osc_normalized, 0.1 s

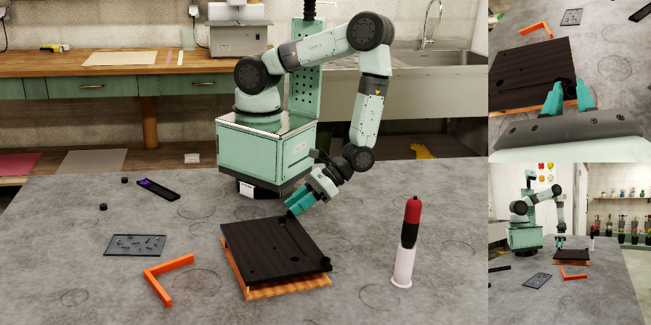R 180 232 82, 67 -47 -57, -58 -82 0, 28. Camera 1141 840 712, -71 -58 -40, -63 78 0

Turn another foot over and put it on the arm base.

[0.082, -0.039, 0.025, 0.048, 0.033, -0.075, 0.11]
